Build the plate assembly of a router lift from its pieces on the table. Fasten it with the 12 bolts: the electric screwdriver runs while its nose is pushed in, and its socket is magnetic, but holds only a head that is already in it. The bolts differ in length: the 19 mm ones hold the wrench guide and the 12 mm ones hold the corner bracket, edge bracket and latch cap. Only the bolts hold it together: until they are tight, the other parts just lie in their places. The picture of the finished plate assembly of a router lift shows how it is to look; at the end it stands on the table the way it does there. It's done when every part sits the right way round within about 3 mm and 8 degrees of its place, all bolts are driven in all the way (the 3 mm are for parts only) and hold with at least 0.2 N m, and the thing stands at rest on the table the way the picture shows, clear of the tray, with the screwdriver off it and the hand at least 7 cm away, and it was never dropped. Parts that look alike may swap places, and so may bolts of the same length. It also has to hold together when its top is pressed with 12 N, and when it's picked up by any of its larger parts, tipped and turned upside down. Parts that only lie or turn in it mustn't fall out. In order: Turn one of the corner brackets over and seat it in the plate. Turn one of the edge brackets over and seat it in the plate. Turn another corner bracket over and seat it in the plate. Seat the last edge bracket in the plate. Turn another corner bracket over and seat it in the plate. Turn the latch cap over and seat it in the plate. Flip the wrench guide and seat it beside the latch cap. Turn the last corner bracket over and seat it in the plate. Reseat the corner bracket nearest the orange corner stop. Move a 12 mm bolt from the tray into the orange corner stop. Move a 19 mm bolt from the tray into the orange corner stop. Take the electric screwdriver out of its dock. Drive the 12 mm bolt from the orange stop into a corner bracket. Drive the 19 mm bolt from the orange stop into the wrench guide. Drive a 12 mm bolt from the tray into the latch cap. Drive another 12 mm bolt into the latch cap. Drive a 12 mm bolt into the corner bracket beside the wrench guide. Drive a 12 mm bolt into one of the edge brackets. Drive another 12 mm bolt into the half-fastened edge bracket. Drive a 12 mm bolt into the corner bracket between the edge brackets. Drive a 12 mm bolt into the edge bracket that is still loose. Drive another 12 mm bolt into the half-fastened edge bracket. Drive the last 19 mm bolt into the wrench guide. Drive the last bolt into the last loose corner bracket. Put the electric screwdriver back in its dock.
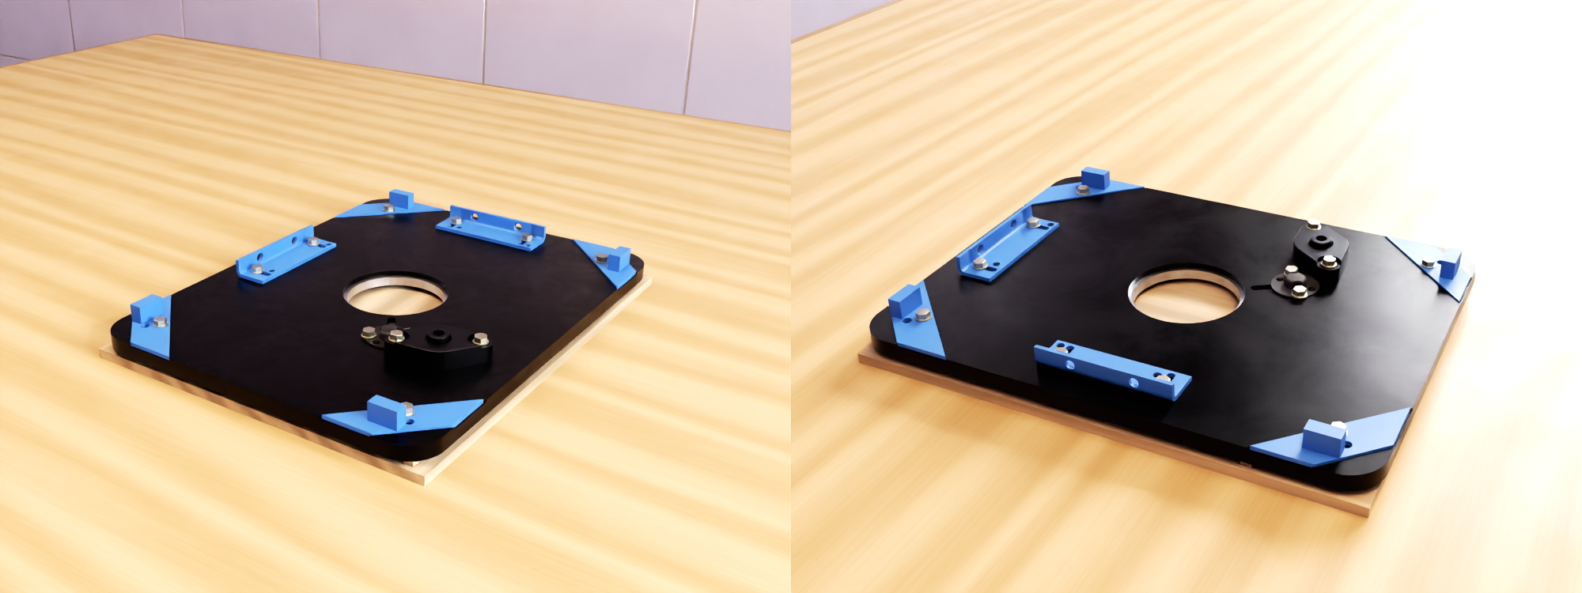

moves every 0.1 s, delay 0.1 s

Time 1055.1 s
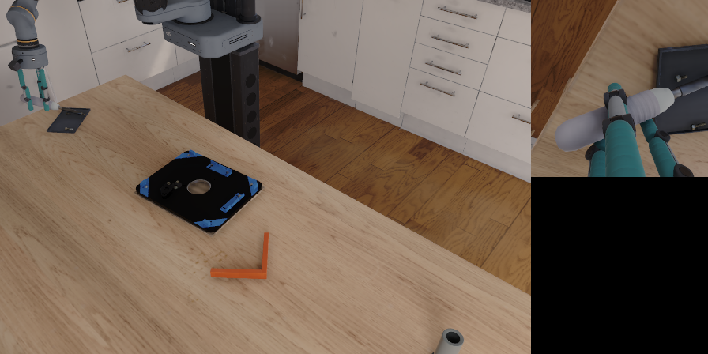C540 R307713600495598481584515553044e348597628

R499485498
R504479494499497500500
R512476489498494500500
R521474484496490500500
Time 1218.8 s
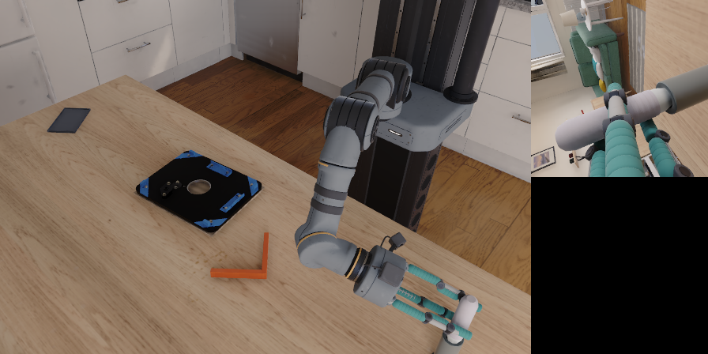C540 R592690372589527463460583462044e543625435

R501504499
R502505499
R501500499
hold
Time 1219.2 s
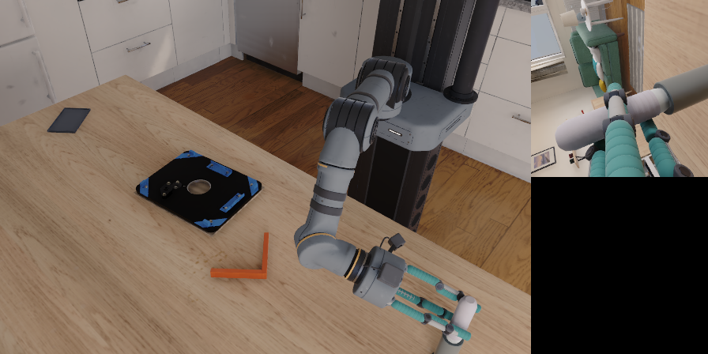C540 R592690372589527463460583462044e542626435

hold
hold
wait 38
R502500499500500500527
hold
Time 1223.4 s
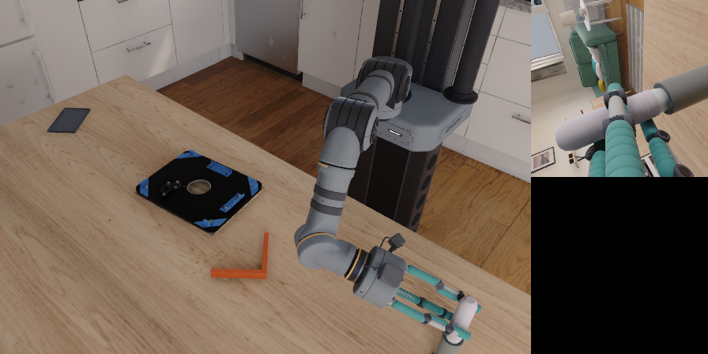C540 R592690372589527463459583463045e543625435

hold
R500501500
hold
hold
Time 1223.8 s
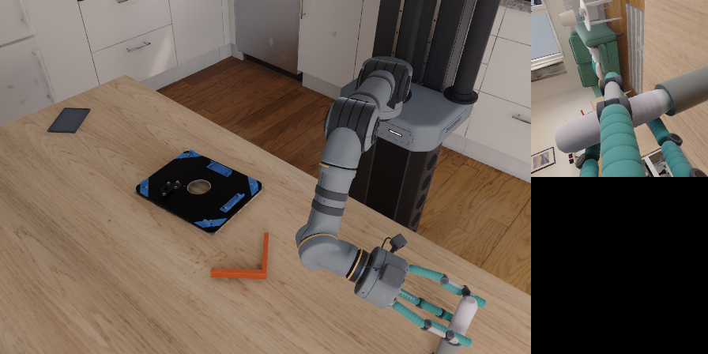C540 R593690372589527463459583463072e543626435

R499500500
R496499501
R491498503
R487496506
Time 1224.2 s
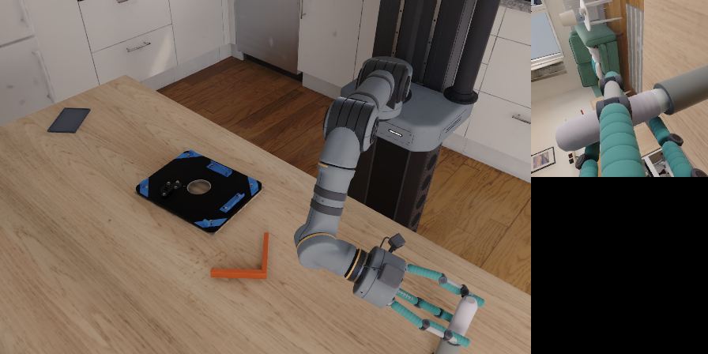C540 R592690372589527463459583463072e542626435

R483495507
R479494509
R477493509
R479493508
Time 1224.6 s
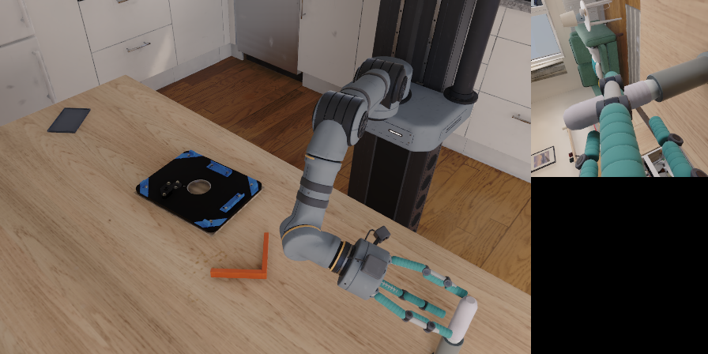C540 R583687376589527463459583463072e536623439

R484495506
R489497504
R494498503
hold
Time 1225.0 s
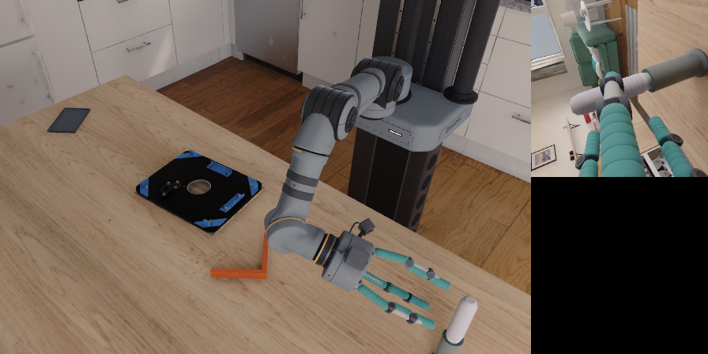C540 R577685378589527463459583463072e532622441

hold
hold
hold
hold
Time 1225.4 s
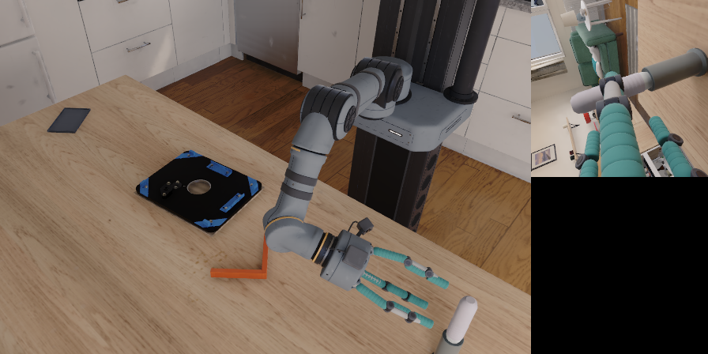C540 R577685378589527463459583463072e532622441

hold
hold
hold
hold
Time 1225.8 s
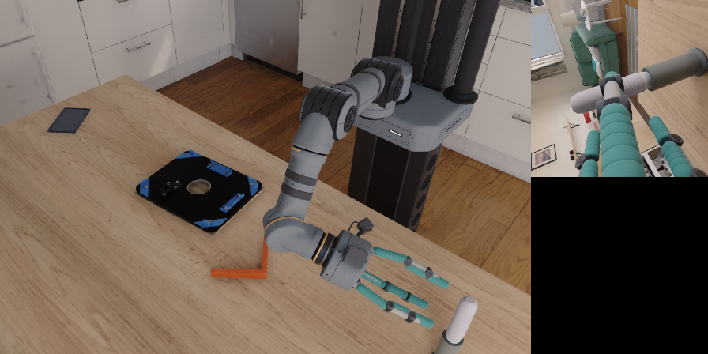C540 R577685379589527463459583463072e532622441

done
